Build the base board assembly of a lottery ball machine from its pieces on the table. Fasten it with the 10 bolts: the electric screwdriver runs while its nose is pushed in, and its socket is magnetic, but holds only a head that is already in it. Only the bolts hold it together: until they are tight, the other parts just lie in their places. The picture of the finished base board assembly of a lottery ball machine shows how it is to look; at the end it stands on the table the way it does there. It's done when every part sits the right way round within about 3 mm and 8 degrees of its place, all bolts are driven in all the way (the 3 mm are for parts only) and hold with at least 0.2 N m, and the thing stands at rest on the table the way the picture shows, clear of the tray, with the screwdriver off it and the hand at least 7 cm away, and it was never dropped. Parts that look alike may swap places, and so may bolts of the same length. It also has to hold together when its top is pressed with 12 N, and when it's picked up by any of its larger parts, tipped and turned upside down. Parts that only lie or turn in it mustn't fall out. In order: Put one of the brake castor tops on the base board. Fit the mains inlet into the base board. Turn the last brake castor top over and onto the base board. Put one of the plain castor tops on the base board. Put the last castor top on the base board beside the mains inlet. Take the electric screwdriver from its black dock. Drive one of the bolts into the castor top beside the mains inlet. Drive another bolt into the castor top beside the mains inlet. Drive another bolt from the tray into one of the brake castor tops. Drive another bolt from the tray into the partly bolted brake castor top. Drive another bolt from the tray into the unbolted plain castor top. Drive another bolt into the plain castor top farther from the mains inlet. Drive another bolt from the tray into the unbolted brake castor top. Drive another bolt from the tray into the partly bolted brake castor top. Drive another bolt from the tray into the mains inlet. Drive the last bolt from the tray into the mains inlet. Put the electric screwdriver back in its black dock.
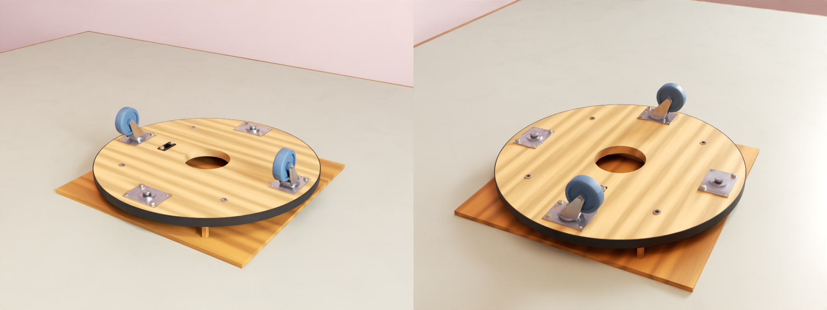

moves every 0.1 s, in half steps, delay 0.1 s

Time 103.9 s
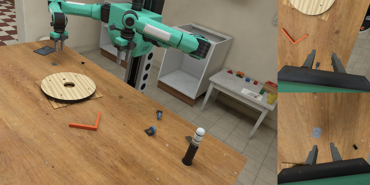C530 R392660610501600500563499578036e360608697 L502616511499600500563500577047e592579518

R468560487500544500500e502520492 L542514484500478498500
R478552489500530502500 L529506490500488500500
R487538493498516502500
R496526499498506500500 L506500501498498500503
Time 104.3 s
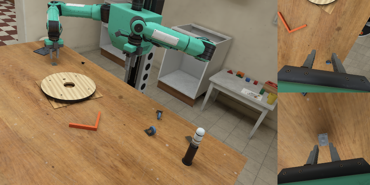C530 R385673607501600501583499555031e361613697 L510619507499600501551500586047e601582521

R500512502
L500498502500500500495
hold
hold
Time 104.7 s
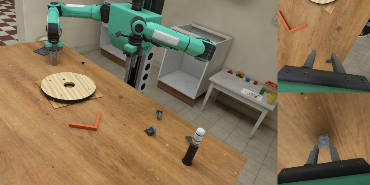C530 R385676607501600500584499554031e361615697 L510619507500600500551500586045e601582522

hold
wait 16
R500500502500500502493
R501508504
R501516506500500500492
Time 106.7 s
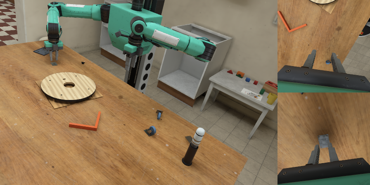C530 R385676607500600500584500554024e361615697 L510619507500600500551500586045e601582521

R501522506
R501526504
R502522502
R500516502
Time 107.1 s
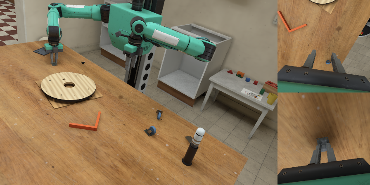C530 R385681608501600500584499554017e361616697 L510619507500600500551500586045e601582521

hold
hold
R502500502500502500483
hold
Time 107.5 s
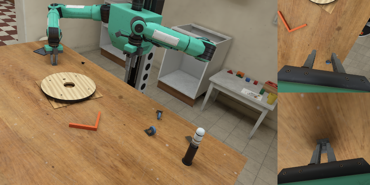C530 R385683608501600500584499554017e362617697 L510619507500600500551500586045e601582521

hold
hold
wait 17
R500492500
R500480500
